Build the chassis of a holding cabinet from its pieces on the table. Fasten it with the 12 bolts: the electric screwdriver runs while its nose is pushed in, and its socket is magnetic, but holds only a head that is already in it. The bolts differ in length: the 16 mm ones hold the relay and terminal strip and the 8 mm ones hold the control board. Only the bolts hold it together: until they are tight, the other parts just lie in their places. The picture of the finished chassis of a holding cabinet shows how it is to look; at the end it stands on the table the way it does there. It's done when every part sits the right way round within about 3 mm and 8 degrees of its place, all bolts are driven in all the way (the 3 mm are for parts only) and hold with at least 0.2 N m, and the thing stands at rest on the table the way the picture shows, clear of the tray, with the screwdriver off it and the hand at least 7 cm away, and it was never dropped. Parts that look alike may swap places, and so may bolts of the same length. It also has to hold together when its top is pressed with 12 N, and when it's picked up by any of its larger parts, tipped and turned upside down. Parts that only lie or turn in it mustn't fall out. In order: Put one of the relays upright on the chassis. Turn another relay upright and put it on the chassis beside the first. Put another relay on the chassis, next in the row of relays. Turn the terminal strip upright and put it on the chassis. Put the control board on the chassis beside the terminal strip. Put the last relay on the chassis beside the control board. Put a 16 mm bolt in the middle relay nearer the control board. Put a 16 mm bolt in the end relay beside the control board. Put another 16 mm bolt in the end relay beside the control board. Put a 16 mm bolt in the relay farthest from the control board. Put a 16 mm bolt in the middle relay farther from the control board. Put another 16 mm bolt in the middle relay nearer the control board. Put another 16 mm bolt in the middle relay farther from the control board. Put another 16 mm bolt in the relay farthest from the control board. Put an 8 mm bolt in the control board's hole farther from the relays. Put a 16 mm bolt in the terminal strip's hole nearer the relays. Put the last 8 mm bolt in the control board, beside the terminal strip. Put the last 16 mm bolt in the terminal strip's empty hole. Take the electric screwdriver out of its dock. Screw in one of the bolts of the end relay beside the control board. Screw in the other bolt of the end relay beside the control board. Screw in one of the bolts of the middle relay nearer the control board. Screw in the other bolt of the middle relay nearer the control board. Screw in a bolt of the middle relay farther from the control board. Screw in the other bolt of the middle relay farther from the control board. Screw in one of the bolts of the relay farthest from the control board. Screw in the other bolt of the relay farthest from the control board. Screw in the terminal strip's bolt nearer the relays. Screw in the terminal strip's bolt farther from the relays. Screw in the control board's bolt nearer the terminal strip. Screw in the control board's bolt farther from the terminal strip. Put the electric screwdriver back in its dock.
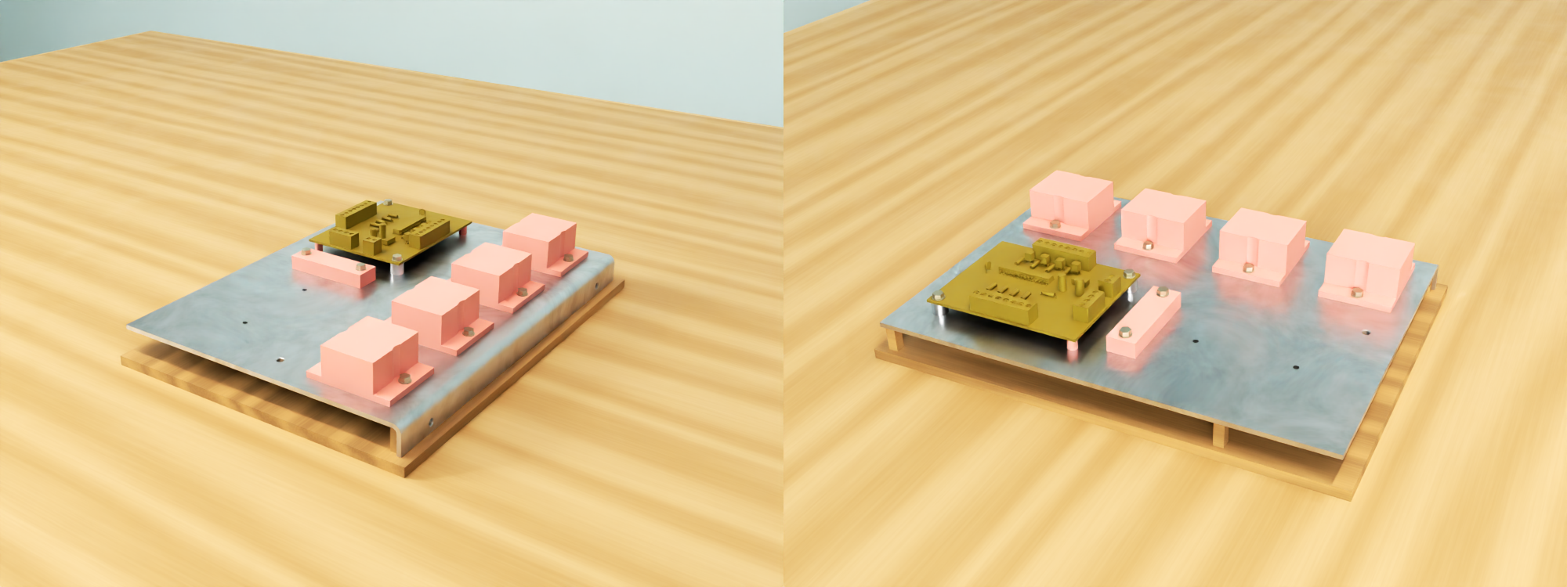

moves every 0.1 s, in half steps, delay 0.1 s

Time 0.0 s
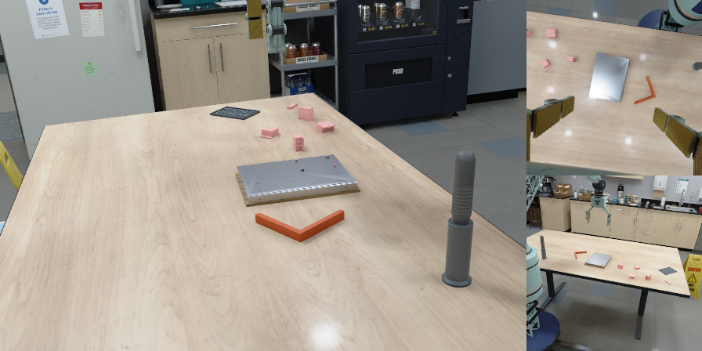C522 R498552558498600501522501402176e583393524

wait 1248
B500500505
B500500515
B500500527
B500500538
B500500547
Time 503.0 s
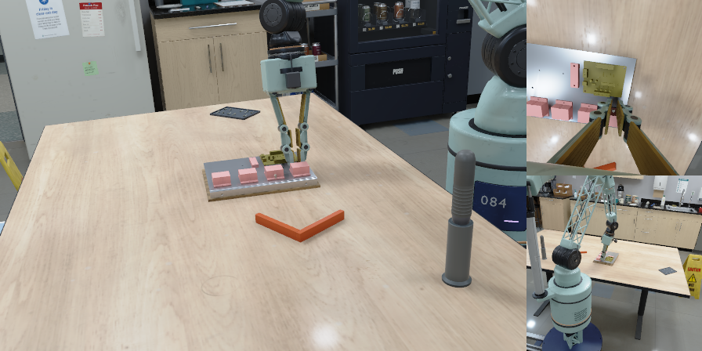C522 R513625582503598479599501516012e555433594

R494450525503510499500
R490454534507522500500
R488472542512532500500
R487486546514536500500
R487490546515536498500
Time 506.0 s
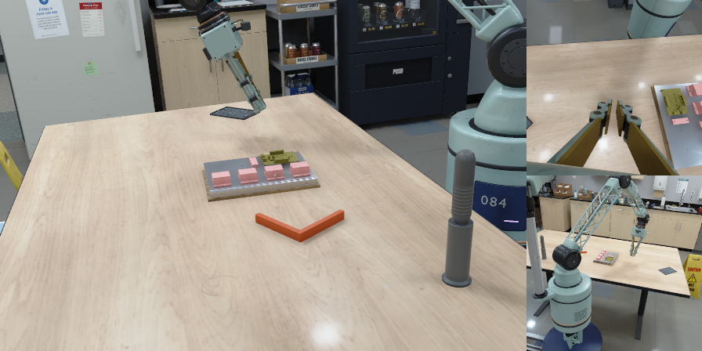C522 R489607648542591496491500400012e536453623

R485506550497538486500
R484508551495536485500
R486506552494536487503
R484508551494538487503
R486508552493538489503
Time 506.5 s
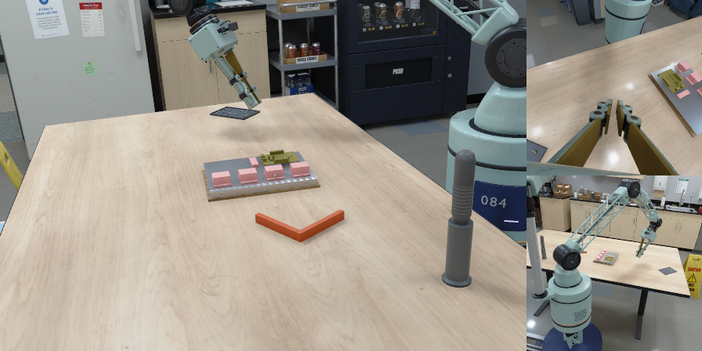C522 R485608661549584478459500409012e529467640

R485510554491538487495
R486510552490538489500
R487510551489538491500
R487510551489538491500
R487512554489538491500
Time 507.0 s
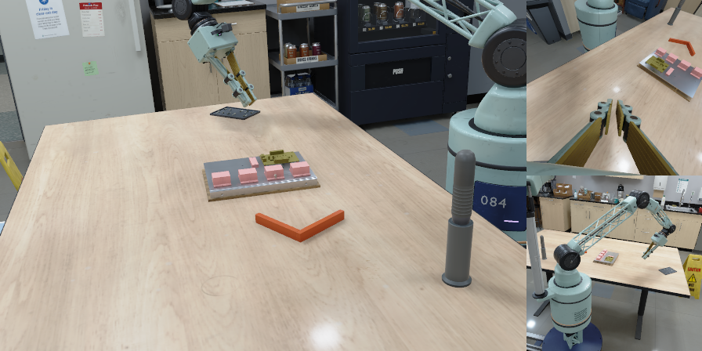C522 R481610676546577455429501430011e527486662

R488512552486538491500
R490512550485540493500
R487514551487540494500
R487514551486540496500
R488514549485538498500
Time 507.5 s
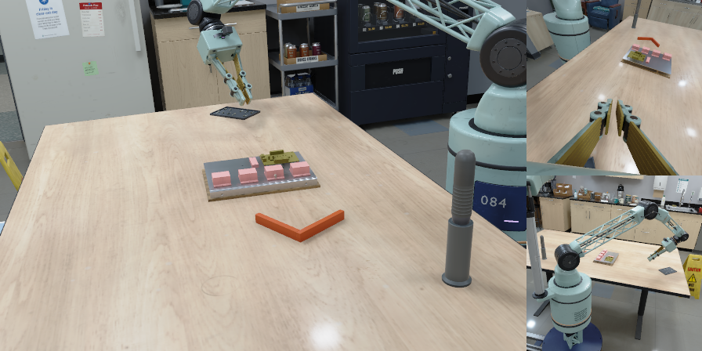C522 R478612688534569436411502454011e530499677

R490514550485540498500
R490514550485540498500
R488514552484540499500
R490516550483540501500
R491516548485542502500
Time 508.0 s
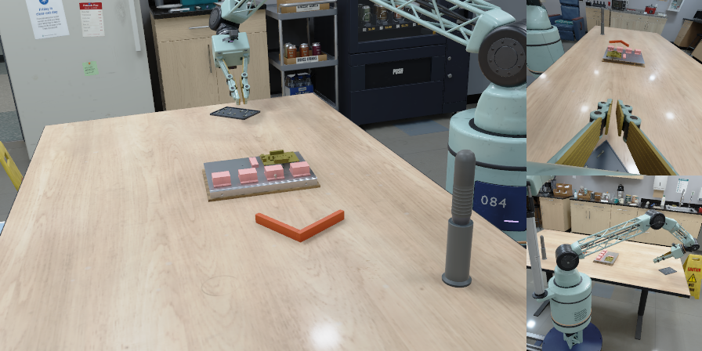C522 R474615702513560421401502485011e537511694

R491516548486542503500
R491516548486542503500
R491516548485540505500
R491516548487540506500
R489514547487542506500
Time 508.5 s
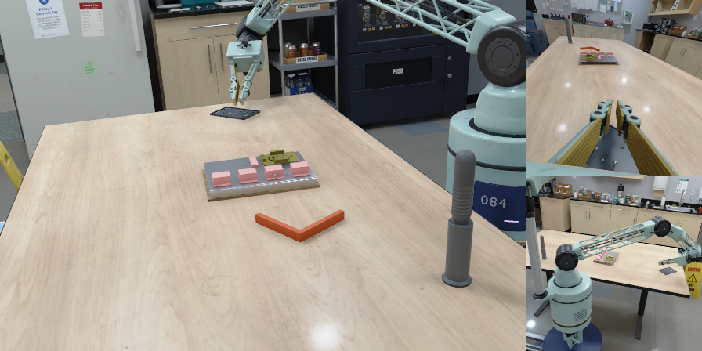C522 R472619714485549414402502519011e548518707

R489514547489542507500
R490516546489540507500
R491522540490536508500
R493528533493530507500
R494530520497520505500
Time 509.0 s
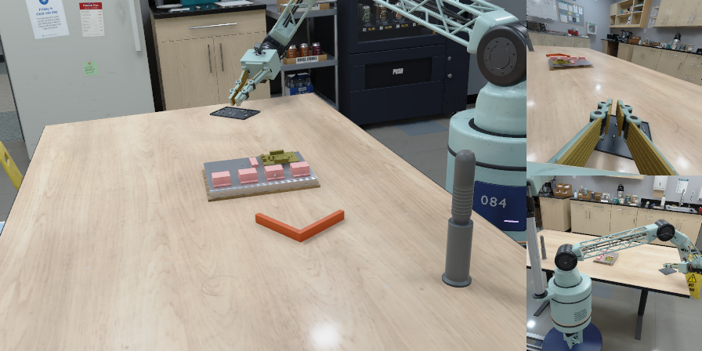C522 R470623725455538419413502549011e559520715

R497526508
R498516499
hold
R500500500
hold
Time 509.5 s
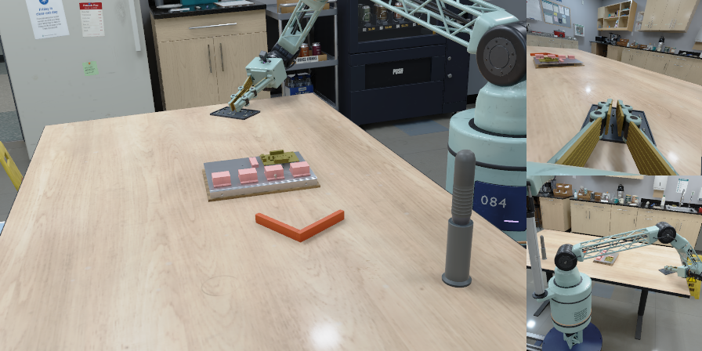C522 R469628728448535422417501556011e561522717

hold
hold
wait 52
R500502500
R500506500
R500510500500502500500
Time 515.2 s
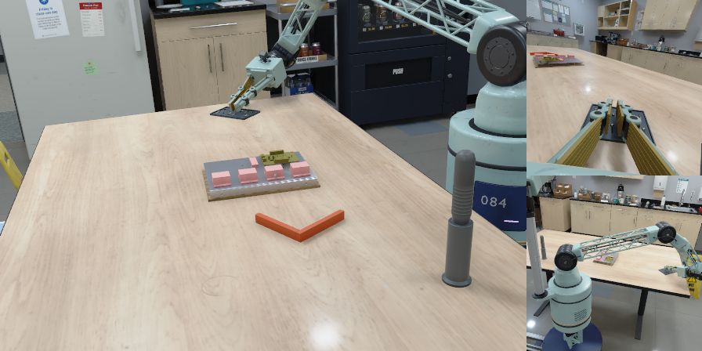C522 R469629728448535422417501556011e561522717

R500512500
R500510500
R499508502
hold
R500502500
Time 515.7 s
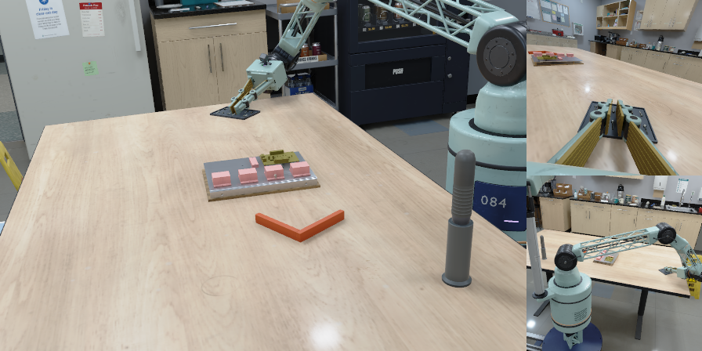C522 R469631728447535423418501557011e561523718

R500500500500500500489
hold
hold
hold
hold
hold
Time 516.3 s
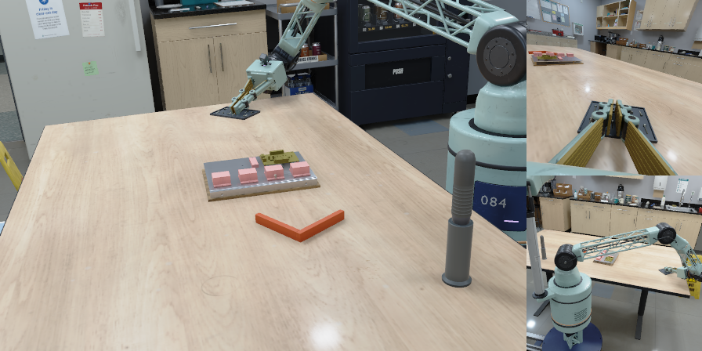C522 R469631728447535423418501557005e561524718

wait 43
R500492500
R501480498
R507468481504498498500
R511462460509494494500
R518460431516490489500
R526464410522484483500
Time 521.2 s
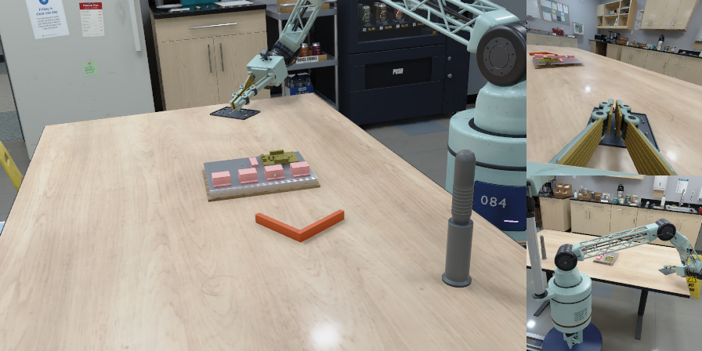C522 R470626725448537423418500557005e562515715

R531468399525482483500
R529472398526480481500
R529472398526478481500
R526474398525478483500
R529474398524480484500
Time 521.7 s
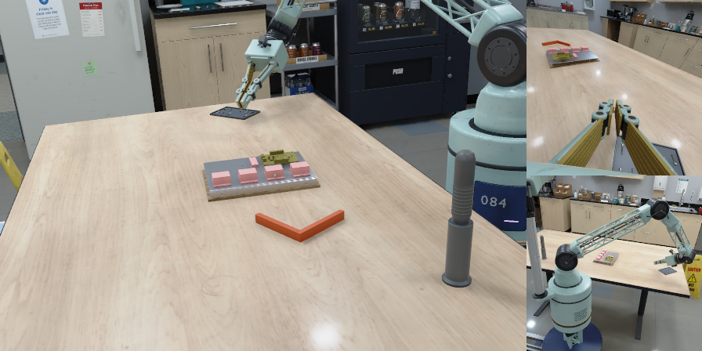C522 R477618700461557428412500547005e560485696

R529476398526482486500
R530476396526482486500
R529478395527482487500
R527482394527482487500
R527482394526482488500
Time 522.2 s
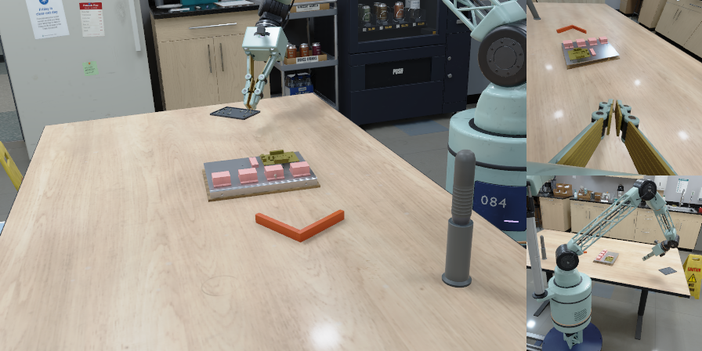C522 R484613674476575438406500535005e559460671

R529484395526482488500
R529484395525482490500
R527486394525484490500
R527488394524484492500
R527492394524484492500
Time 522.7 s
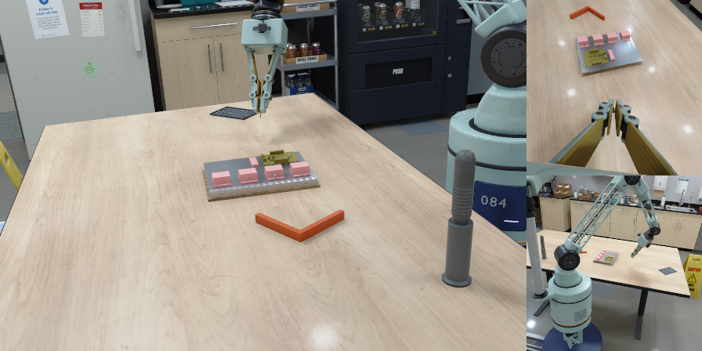C522 R491609647490589455403500523005e561441643

R529494395525484494500
R528496397525484494500
R529498398524486496500
R527500401524486496500
R526500403523486498500
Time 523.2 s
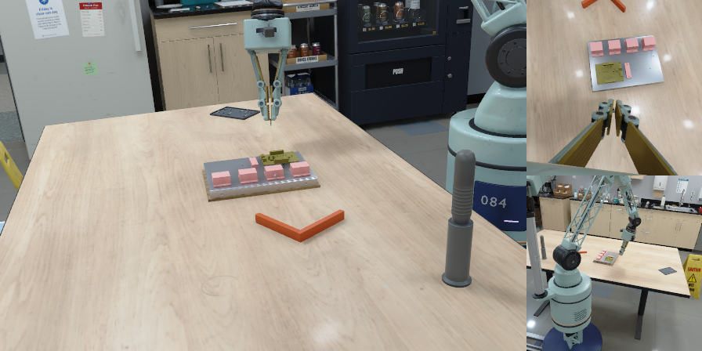C522 R499608620498597475400501510005e565430616

R527500406521486497500
R526504407520488498500
R526504410520488498500
R524506413519488500500
R525506416517488499500
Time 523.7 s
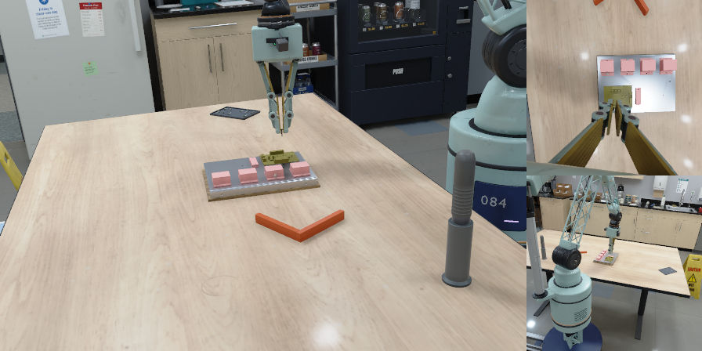C522 R506608594501600498400501498005e570424589

R524508418516490501500
R524508418516490501500
R525510419516490501500
R525514419516490501500
R523518422516490501500
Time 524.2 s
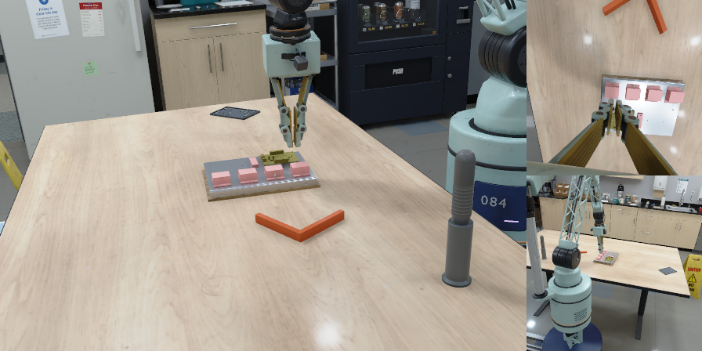C522 R511610574499599514401501489005e571424573

R516534444512492500500
R509550470
R504550490498498499500
R503534499
R502516501
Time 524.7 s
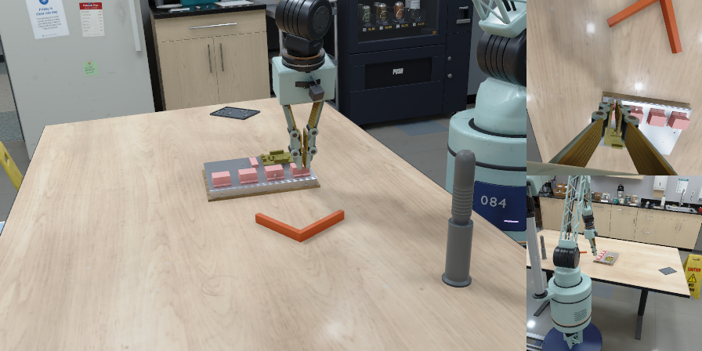C522 R515619562498597523401502484005e565429558

R502506501
hold
hold
hold
hold
hold
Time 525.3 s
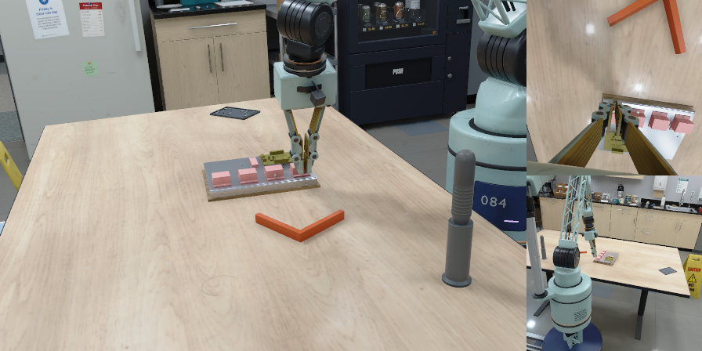C522 R515621562498597522401501483005e563430558

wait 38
R499504502
R498506503
R500506504
R501504503
R500504500
hold
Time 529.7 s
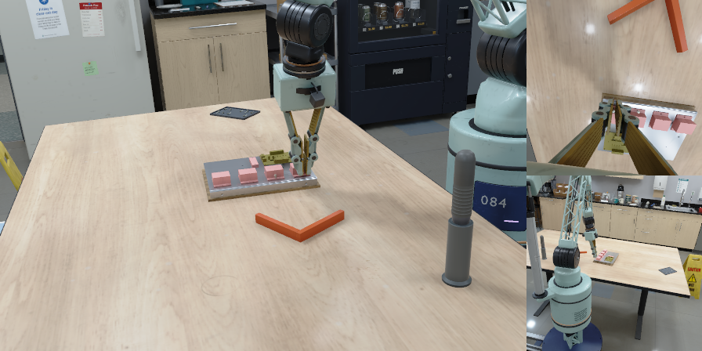C522 R515622563498597522401501483005e562431559

R500502500
hold
R502502501
hold
R500502500
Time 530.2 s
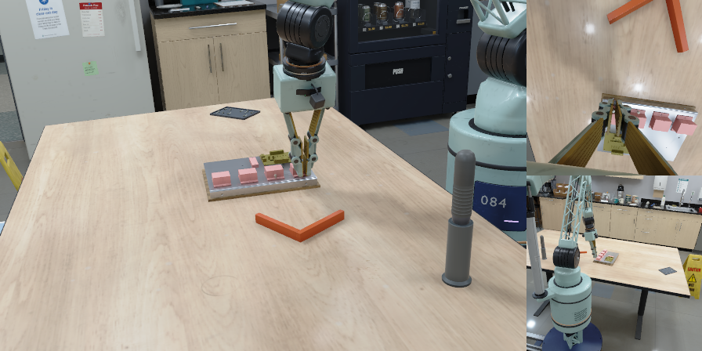C522 R515623563498597522401501483005e561431558

R500502500
R500506500
R500508500
R500510500
R502510501
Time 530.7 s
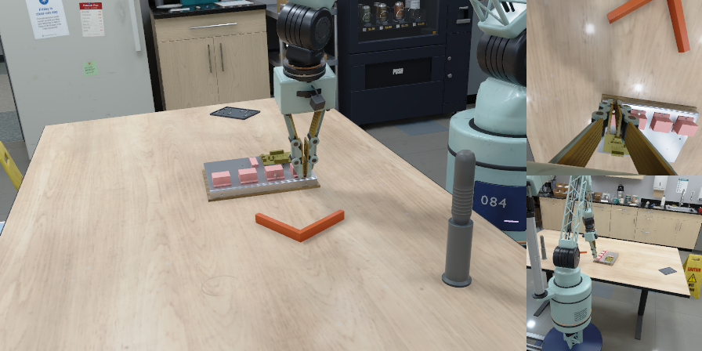C522 R515624563498597522401501483005e560432558

hold
R500500500
hold
hold
hold
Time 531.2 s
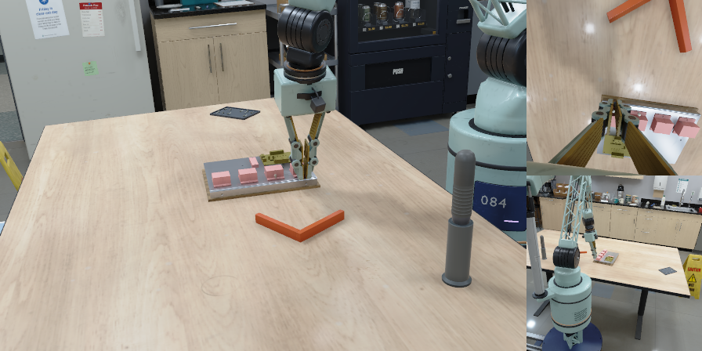C522 R515625563498597522401501483005e560432558

hold
hold
hold
hold
hold
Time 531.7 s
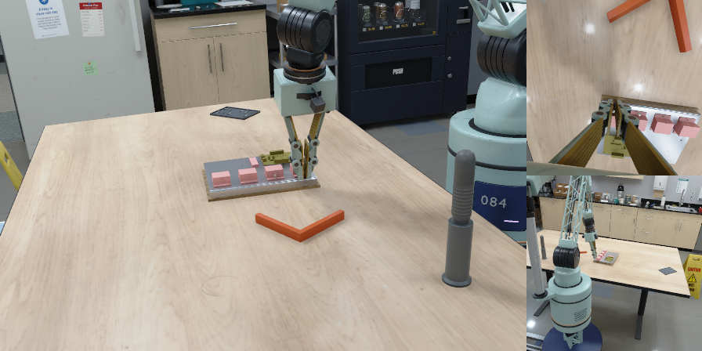C522 R515625563498597522401501483005e560432558

hold
hold
hold
hold
hold
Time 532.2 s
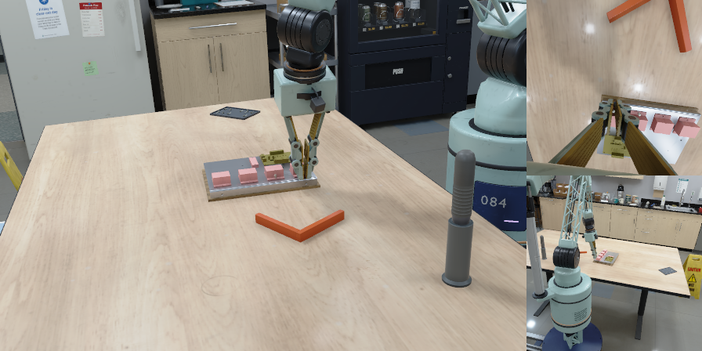C522 R515625563498597522401501483005e560432558

hold
hold
hold
hold
hold
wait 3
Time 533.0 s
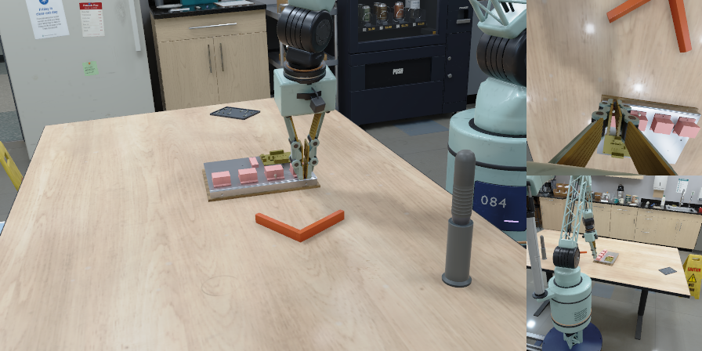C522 R515625563497597522401501483005e560432558

hold
hold
hold
hold
hold
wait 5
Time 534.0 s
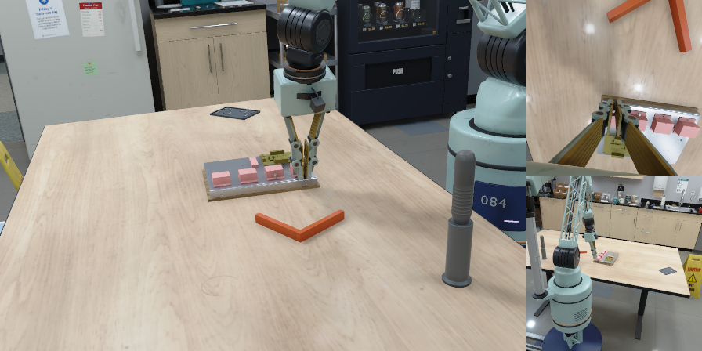C522 R515625563498597522401501483005e560432558

hold
hold
hold
hold
hold
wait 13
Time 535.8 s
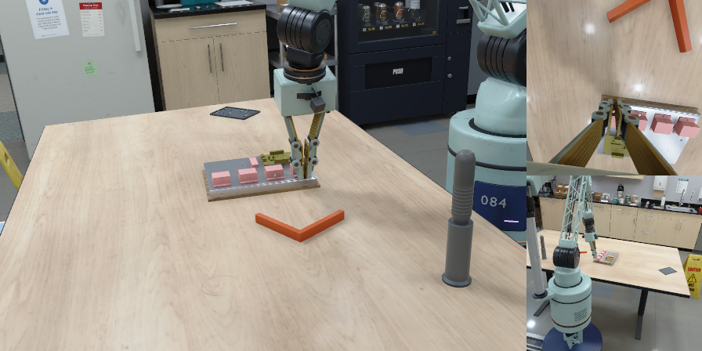C522 R515625563498597522401501483005e560432558

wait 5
R500500500500500500514
R500500500500500500506
hold
hold
hold
R501492498
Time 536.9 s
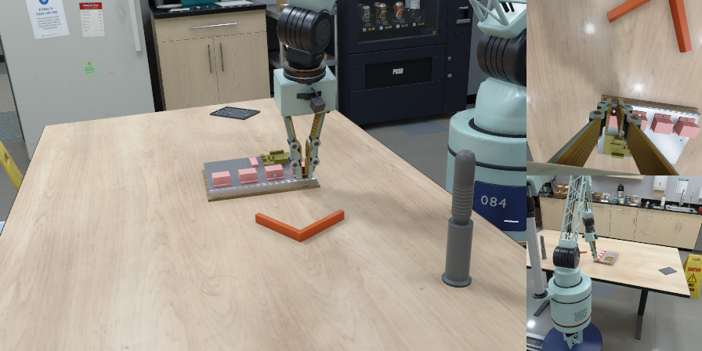C522 R515625563498597522401501483012e560432558

R500482496
R498462499497498501500
R496448507496494500500
R492452528492486497500
R483470549488478497500
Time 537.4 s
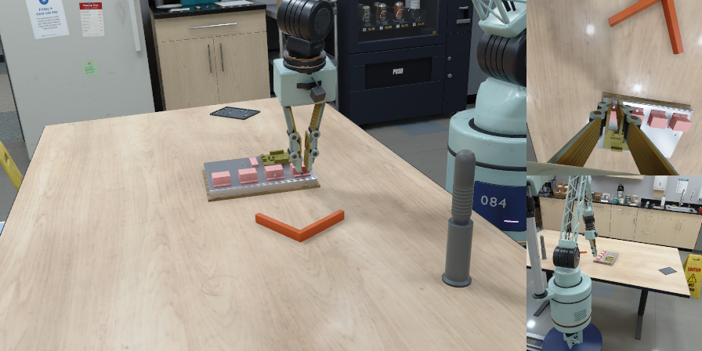C522 R515617563496598520402501480012e568426563

R478486564484474495500
R480488565484476495500
R479490563487476494500
R479490563487474494500
R477492563487474494500
